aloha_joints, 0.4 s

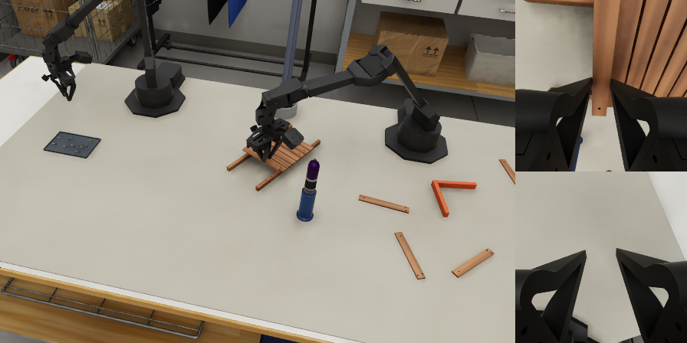R joints -68 0 127 0 53 -32, 171 -747 44, 0 -1 -100, -59 -80 0, 36. L joints 61 43 58 -2 80 -58, 325 2 50, 2 3 -100, -87 50 -1, 20. Camera 1261 138 887, -72 -12 -69, -21 98 4
[1.069, 0.742, 1.012, -0.038, 1.404, -1.016, 0.30, -1.189, -0.005, 2.223, 0.001, 0.918, -0.555, 0.54]

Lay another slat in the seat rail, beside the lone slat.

[1.070, 0.744, 1.017, -0.038, 1.402, -1.016, 0.23, -1.190, -0.004, 2.225, 0.000, 0.916, -0.555, 0.54]
